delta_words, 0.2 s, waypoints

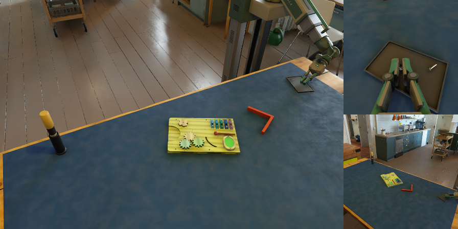R 749 848 1203, -72 45 -53, -60 -1 80, 7. Base. Camera 872, 0 67 74, 100 0 0

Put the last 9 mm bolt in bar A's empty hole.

R left 14 up 21 near 7 tipaway 1 cw 3 tipright 2 open 1 B500500500
